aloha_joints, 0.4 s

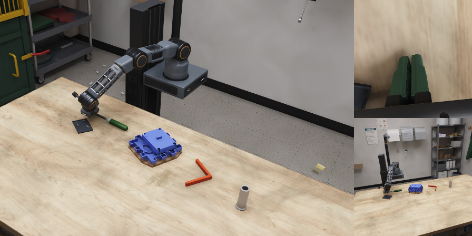R joints 104 78 43 -30 88 77, -159 -505 785, -38 52 -77, -2 82 57, 3. Torso joints 480. Base. Camera 1100 -1837 1964, -40 73 -55, 85 52 8
[1.811, 1.364, 0.753, -0.519, 1.528, 1.345, 0.03, 0.480, 0.000, 0.000, 0.000]

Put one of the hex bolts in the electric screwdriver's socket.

[1.791, 1.443, 0.629, -0.565, 1.643, 1.369, 0.00, 0.480, 0.000, 0.000, -0.001]
